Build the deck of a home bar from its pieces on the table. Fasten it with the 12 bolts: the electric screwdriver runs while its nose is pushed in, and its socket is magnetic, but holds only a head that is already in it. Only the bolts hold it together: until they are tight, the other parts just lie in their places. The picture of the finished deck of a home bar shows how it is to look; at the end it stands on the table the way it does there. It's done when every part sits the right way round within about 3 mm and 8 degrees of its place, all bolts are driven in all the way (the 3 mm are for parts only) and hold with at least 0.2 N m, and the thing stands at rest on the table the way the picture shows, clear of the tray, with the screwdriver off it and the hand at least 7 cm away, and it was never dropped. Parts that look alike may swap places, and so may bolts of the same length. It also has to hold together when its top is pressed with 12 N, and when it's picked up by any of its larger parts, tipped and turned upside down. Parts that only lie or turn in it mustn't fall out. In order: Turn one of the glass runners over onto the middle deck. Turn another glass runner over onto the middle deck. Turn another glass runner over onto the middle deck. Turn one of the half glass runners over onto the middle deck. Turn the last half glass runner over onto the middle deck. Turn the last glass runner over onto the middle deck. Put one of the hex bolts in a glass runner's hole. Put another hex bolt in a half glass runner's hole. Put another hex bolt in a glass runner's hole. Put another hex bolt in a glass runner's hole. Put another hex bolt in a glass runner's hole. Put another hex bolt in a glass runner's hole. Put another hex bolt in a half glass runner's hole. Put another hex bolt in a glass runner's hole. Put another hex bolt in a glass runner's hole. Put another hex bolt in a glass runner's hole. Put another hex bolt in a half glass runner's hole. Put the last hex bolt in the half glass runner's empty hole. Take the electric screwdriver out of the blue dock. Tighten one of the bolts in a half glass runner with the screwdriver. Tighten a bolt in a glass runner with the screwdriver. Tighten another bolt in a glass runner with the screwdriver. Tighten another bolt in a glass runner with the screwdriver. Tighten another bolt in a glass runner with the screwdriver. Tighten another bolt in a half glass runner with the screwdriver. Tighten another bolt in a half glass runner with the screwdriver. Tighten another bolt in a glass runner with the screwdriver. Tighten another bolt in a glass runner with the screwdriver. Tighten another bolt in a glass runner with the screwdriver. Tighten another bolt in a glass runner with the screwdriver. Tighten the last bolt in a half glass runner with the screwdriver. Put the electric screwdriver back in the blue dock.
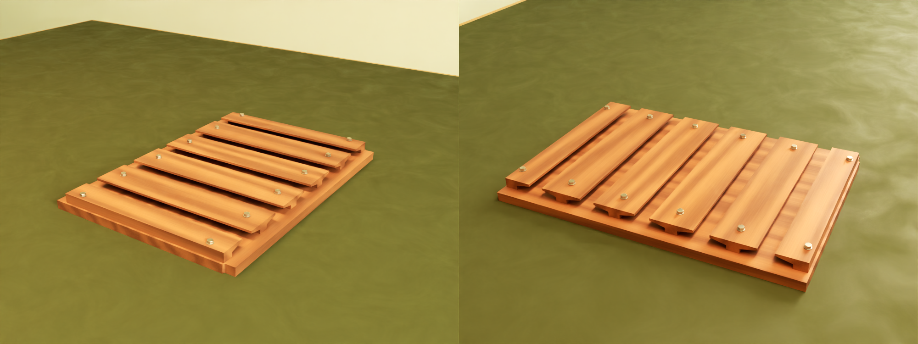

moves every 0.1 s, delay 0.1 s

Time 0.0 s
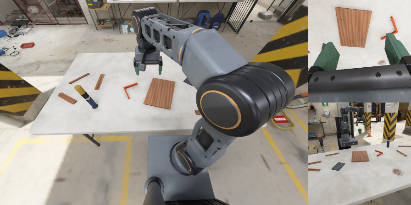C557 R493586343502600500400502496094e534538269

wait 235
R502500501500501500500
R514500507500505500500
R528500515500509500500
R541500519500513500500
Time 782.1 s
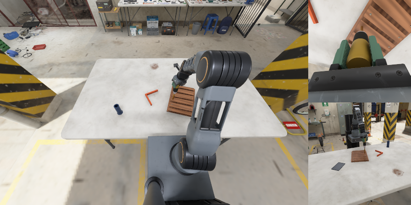C557 R540646379487597522587500550037e543548299

hold
R500503500
hold
hold
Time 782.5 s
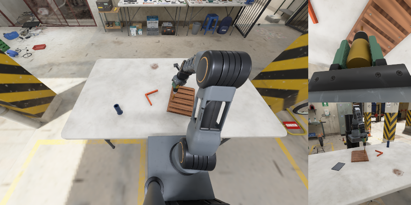C557 R540647379487597522587500550037e543548299

hold
hold
R500503500
hold
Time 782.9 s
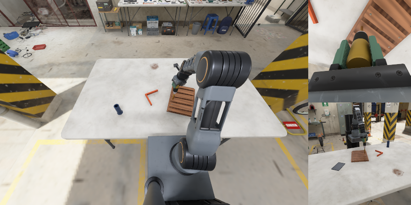C557 R540647379487597522587500550037e543548300

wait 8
R500502500
R500499500
R507499504498500503500
R518501510494500510500
R526504515492500514500
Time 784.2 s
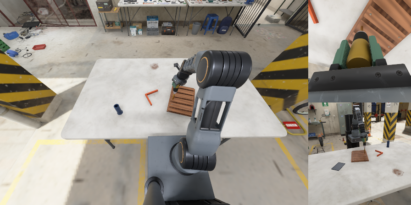C557 R541646380485597521586502550037e544548300

R528505515491500515500
R528507515492500515500
R528508515492500515500
R521505511494501511500
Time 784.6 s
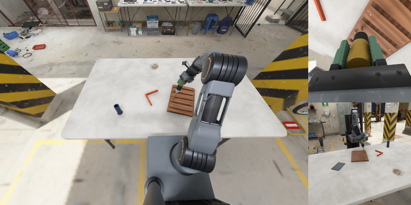C557 R552648385462592508582530548037e554558311

R510499505
R503495498500500500500
R503493495
R505496495
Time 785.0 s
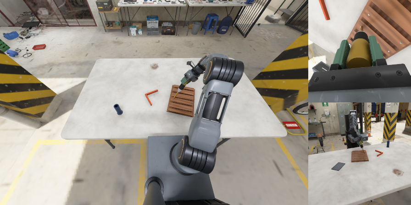C557 R557649388454589503579540546037e558564315

R503497497
R500498499499500501500
hold
hold
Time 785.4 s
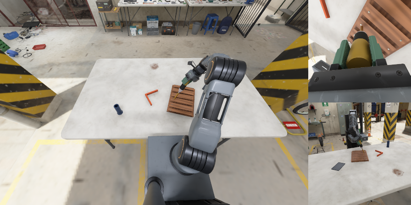C557 R558648387453588503579541546037e559563314

hold
hold
hold
hold
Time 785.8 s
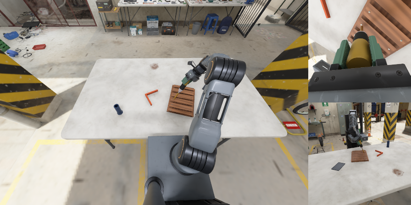C557 R558648387453588502579541546037e559563314

hold
hold
hold
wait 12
R497494496501500498500
